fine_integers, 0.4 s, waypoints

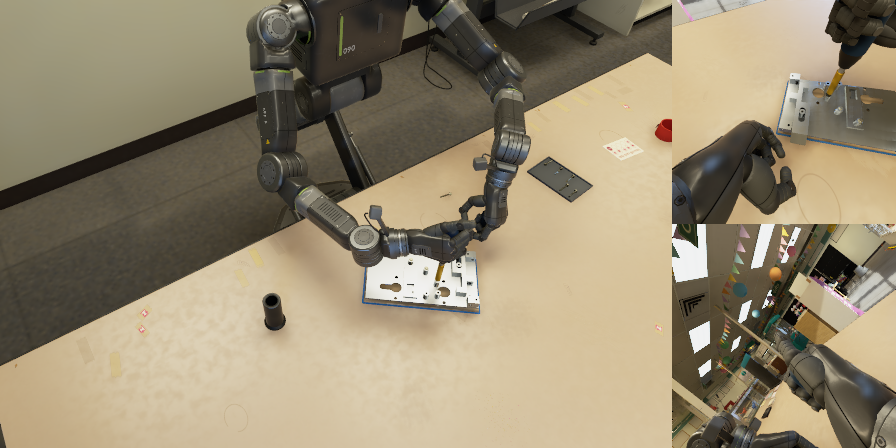R 620 -98 212, -6 99 12, 99 4 14, 0, tips 67 94 79, 21 42 79, 5 36 75, -11 31 70, -28 41 75. L 546 -6 51, -41 -38 -83, -91 14 39, 5, tips 18 -32 106, 18 -62 108, 6 -44 74, -10 -41 66, -22 -39 60. Base. Camera 1072 -720 1057, -54 35 -77, 54 84 0
61967,-9791,21203,-10101,-12344,-13328,0,6667,9441,7917,2131,4158,7931,482,3576,7453,-1114,3133,7037,-2797,4054,7458,54639,-614,5141,17484,-18535,-55,539,1768,-3217,10628,1841,-6153,10818,614,-4359,7405,-1011,-4058,6589,-2175,-3885,5967,0,0,0

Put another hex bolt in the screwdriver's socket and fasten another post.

61632,-9573,21203,-10012,-12312,-13422,0,6434,9562,8000,2228,4193,7553,508,3713,6857,-1121,3299,6631,-2832,4120,7255,54715,-686,5163,17484,-18532,-64,598,1770,-3211,10629,1856,-6124,10802,612,-4375,7371,-1019,-4115,6538,-2131,-3976,5897,-6,5,-1
